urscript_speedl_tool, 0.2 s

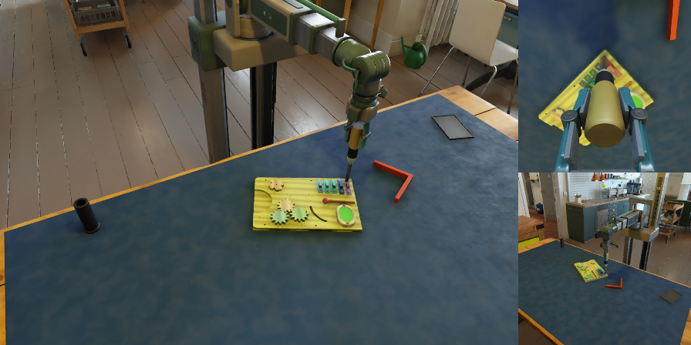R 274 685 887, -1 100 0, 73 1 -69, 34. Base. Camera 872, 0 67 74, 100 0 0

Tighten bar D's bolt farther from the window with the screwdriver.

speedl(in_tool([0.000, 0.000, 0.000, 0.00, 0.00, 0.00]), a=5)
rq_move(190)
set_base([0.000, 0.000, 0.00])
